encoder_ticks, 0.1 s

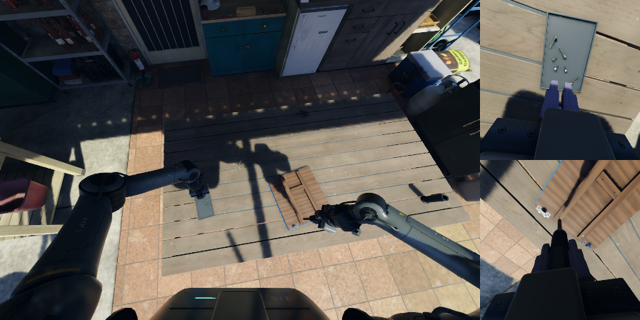R joints 1 74 -42 125 -65 -36 54, 231 -350 235, 0 0 -100, 93 -36 0, 29. L joints 55 28 -110 73 -54 -13 -30, 357 216 75, -17 3 -99, -25 96 8, 10. Torso joints 735. Base. Head 0 69. Camera 216 0 1002, 36 0 -93, 0 -100 0
2065,2887,1573,3470,1310,1636,2664,29,2678,2369,793,2874,1432,1899,1706,10,735,0,0,2048,2049,2830

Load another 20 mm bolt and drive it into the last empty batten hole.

2065,2888,1574,3472,1309,1637,2666,0,2699,2371,739,2880,1452,1917,1541,13,735,0,0,2048,2049,2830
